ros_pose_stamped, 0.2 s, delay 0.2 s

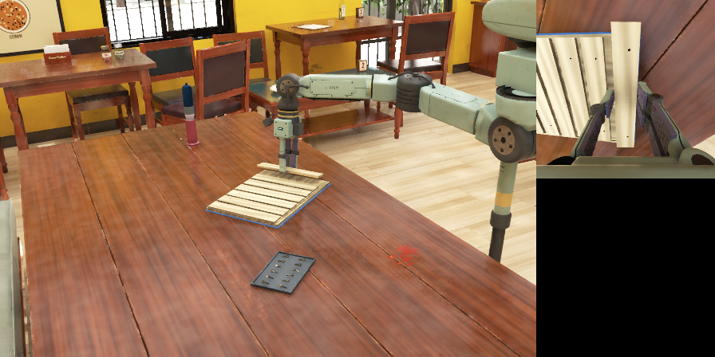R 555 -583 47, 10 6 -99, -81 -57 -12, 35. Base. Camera 1223 892 690, -35 -85 -39, -92 40 -5
pose: {position: {x: 0.5546, y: -0.5832, z: 0.0468}, orientation: {x: -0.885, y: 0.462, z: -0.032, w: 0.052}}
gripper: {position: 0.0347}
base: {forward: 0.0000, left: 0.0000, turn_left: 0.000}

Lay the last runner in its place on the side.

pose: {position: {x: 0.5572, y: -0.5671, z: 0.0352}, orientation: {x: -0.885, y: 0.462, z: -0.031, w: 0.054}}
gripper: {position: 0.0271}
base: {forward: 0.0000, left: -0.0002, turn_left: 0.000}
